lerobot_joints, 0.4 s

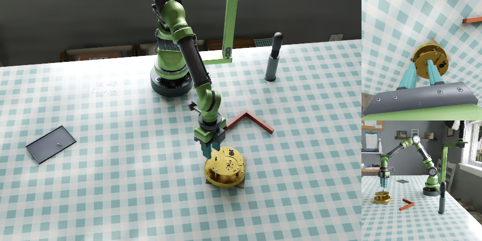R joints 12 27 27 101 -26 60 -38, 428 83 869, 5 8 -100, -64 77 3, 32. Camera 1229 -98 1974, -64 7 -76, 11 99 0
{"j1.pos": 11.8, "j2.pos": 27.0, "j3.pos": 26.5, "j4.pos": 101.1, "j5.pos": -26.2, "j6.pos": 59.7, "j7.pos": -38.1, "grip.pos": 34}

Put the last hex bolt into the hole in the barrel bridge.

{"j1.pos": 19.2, "j2.pos": 25.5, "j3.pos": 23.7, "j4.pos": 103.6, "j5.pos": -18.3, "j6.pos": 55.0, "j7.pos": -33.3, "grip.pos": 34}
